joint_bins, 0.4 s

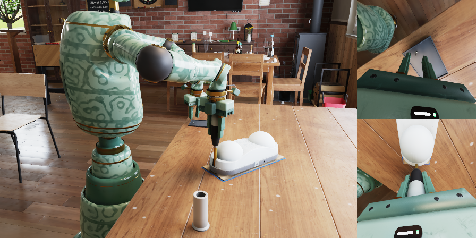R joints 54 86 -64 125 106 -94 37, 343 -395 158, 0 0 -100, 51 -86 0, 30. L joints 86 21 -112 92 102 -88 -152, 439 122 48, -3 16 -99, 96 27 1, 30. Torso joints 335. Base. Camera -41 -1303 542, 25 91 -32, 96 -27 -2

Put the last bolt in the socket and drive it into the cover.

128 128 128 128 128 128 128 0 123 154 143 149 109 158 126 70 128 128 128 128
